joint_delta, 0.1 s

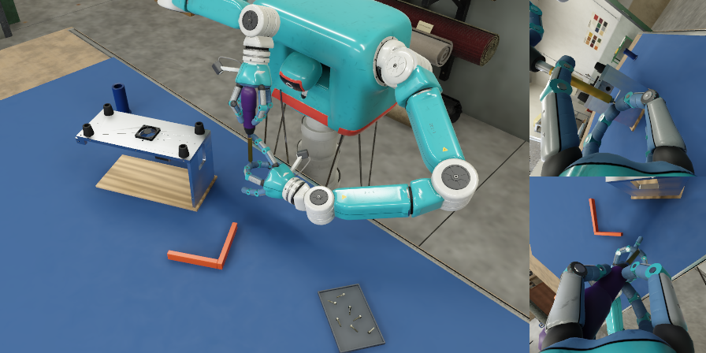R joints 116 21 -72 91 -92 79 113, 422 117 260, 37 24 -90, -91 29 -30, 24, tips 0 -21 121, 17 0 118, 0 16 119, -21 0 120. L joints 39 62 -53 107 -11 37 150, 428 118 128, 9 -100 1, -97 -9 -23, 0, tips 0 5 111, 76 0 122, 0 -5 111, -75 0 122. Torso joints 343. Base. Camera 1054 800 910, -53 -53 -66, -71 70 1

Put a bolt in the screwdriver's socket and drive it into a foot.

R500500500503499500503485t499523485i485489491m489485492r534492474 Lt500496497i500500500m500511491r500500500 B500500500
